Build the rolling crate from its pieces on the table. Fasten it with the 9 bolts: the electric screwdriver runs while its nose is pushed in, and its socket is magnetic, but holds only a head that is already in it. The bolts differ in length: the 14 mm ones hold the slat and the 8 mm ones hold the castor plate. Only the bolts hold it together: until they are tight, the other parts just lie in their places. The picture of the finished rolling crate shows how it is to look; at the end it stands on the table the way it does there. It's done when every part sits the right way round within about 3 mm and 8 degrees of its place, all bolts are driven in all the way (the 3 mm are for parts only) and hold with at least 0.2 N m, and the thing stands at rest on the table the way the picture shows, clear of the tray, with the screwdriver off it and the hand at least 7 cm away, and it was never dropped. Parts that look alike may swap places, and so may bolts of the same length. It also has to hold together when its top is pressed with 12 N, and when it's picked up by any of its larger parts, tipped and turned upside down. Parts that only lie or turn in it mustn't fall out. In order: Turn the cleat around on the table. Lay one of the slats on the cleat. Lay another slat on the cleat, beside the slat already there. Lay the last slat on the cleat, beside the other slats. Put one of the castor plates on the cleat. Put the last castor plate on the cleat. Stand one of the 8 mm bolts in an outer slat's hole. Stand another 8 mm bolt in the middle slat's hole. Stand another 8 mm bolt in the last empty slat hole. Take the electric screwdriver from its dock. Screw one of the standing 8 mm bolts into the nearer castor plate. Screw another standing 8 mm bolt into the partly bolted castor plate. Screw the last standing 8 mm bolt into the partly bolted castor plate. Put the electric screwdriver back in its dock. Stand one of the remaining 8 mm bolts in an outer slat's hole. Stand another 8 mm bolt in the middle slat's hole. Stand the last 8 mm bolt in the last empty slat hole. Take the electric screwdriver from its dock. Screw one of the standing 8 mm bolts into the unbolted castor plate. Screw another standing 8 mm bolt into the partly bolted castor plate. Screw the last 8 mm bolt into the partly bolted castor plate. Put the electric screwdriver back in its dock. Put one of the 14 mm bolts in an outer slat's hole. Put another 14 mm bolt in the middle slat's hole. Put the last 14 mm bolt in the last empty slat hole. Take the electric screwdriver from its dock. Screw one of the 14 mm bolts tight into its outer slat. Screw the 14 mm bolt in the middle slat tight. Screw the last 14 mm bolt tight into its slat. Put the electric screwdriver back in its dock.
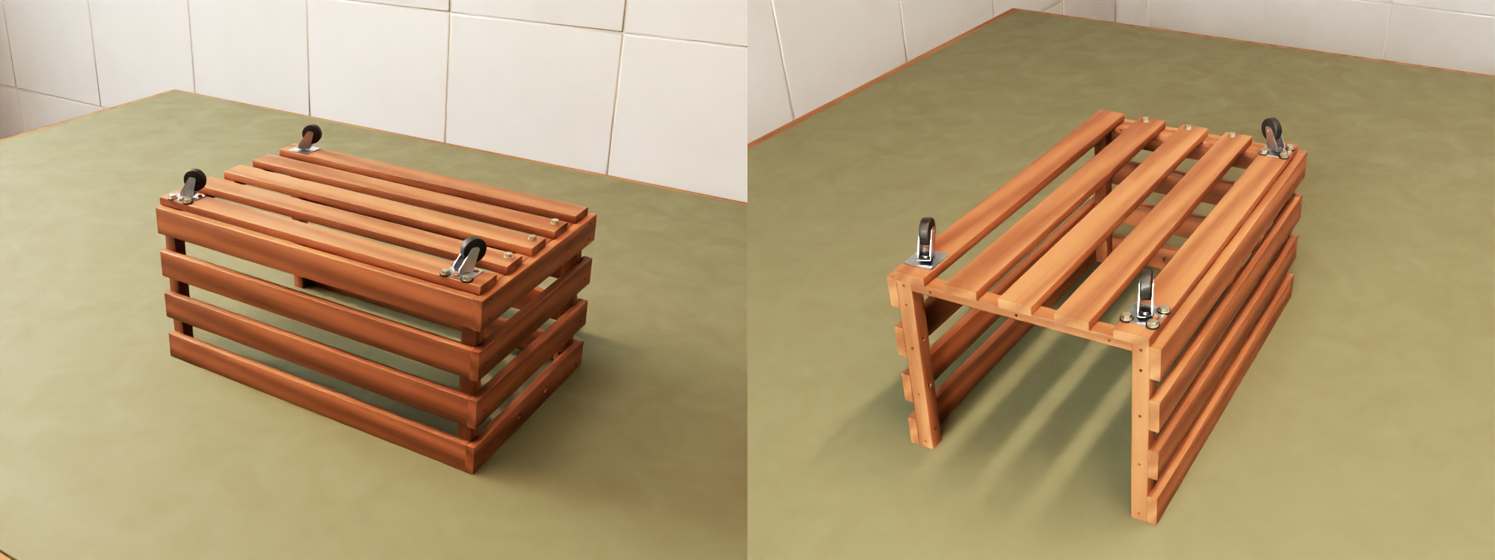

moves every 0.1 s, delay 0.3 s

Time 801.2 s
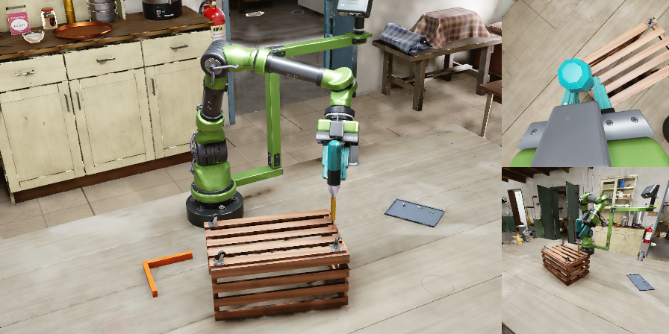C527 R540675567486580441403500523029e475620625

R477498489499488500500
R470497486500485500500
R467496484500483501500
R465496482500482501500
R463494482499481500500
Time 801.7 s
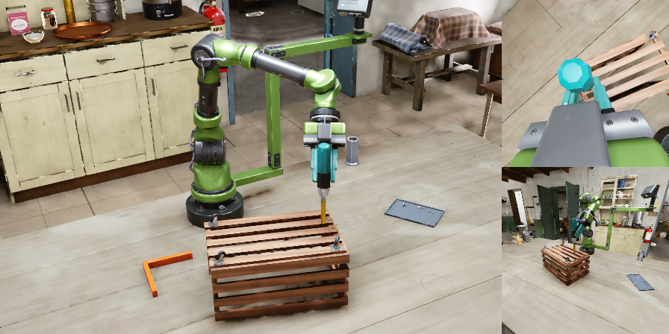C527 R531675561496580440400500506029e468616637

R463493482499481499500
R463493482499481500500
R463495482499481501500
R462495483499481501500
R461495482500481500500
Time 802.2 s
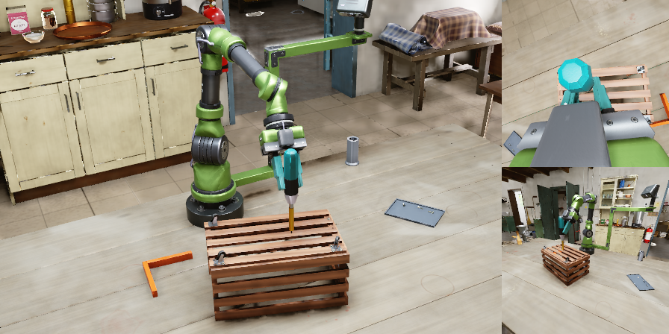C527 R511673551517580443404500471029e469615655

R461495482500481500500
R462496481499481500500
R463497481499481500500
R463499483499481501500
R464503486499481501500
